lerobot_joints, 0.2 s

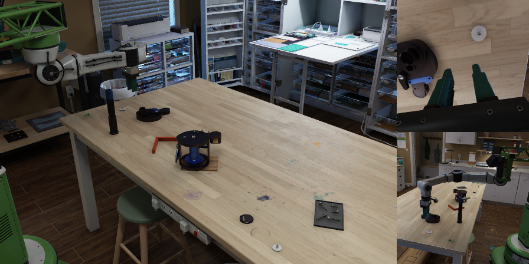R joints 29 87 -97 60 -90 83 -127, 936 44 129, 0 -1 -100, 37 93 -1, 34. Torso joints 380. Base. Camera -788 -1240 896, 80 41 -44, 44 -90 -2
{"j1.pos": 29.1, "j2.pos": 87.0, "j3.pos": -96.9, "j4.pos": 60.3, "j5.pos": -89.5, "j6.pos": 82.7, "j7.pos": -126.7, "grip.pos": 36, "t1.pos": 380.0, "forward.pos": 0.0, "left.pos": 0.0, "turn_left.pos": 0.0}

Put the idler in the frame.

{"j1.pos": 27.2, "j2.pos": 84.9, "j3.pos": -98.0, "j4.pos": 63.4, "j5.pos": -90.9, "j6.pos": 80.4, "j7.pos": -135.5, "grip.pos": 36, "t1.pos": 380.0, "forward.pos": 0.0, "left.pos": 0.0, "turn_left.pos": 0.0}
